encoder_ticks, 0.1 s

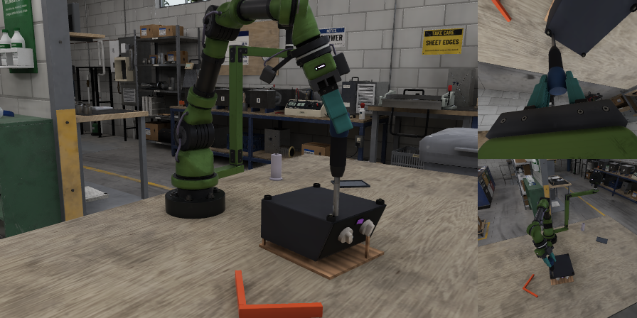R joints 10 21 -16 76 3 87 -88, 488 -113 293, 34 24 -91, -54 84 2, 34. Camera 821 -805 378, -62 76 -20, 77 64 0
2163,2289,1864,2907,2078,3034,1046,34

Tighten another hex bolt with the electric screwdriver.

2162,2288,1864,2893,2069,3050,1047,1
